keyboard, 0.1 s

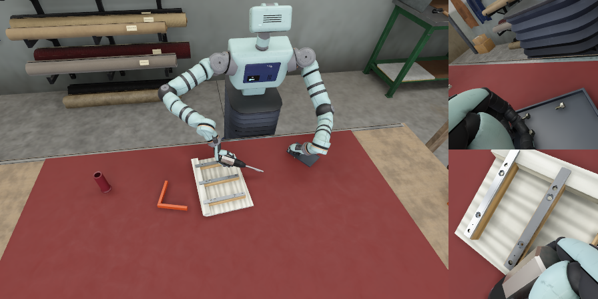R 50 881 708, 91 36 -19, -40 87 -28, 27, tips 12 20 104, 17 60 105, 4 59 105. L 385 981 844, 12 96 25, 91 0 -41, 0, tips 15 -32 90, 16 -44 91, 5 -36 62. Base. Camera 981, 1 75 66, 100 -1 0

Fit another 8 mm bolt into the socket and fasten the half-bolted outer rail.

R> x15 L> r1 thumb 1 1 -1
